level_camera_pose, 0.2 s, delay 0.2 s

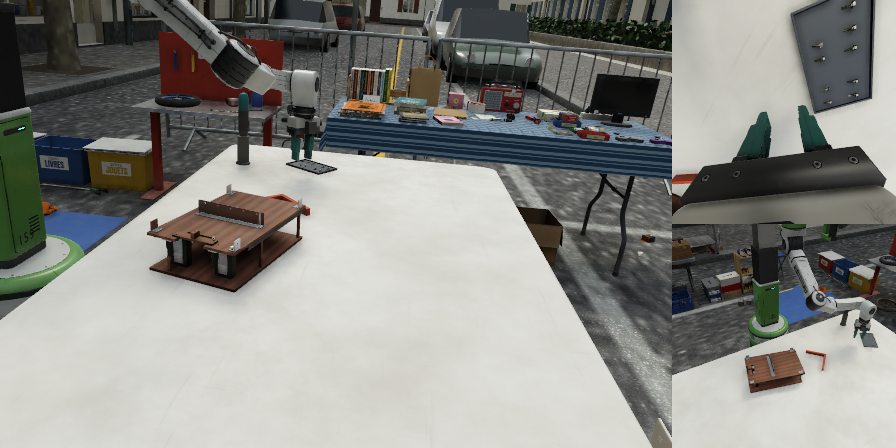R -79 442 1713, -1 100 -2, 74 2 67, 40. Base. Camera 1266, 2 36 93, 100 -7 0
R480611678499600498574502567040 B500500500

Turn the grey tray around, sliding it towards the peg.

R482612691500600500565500576040
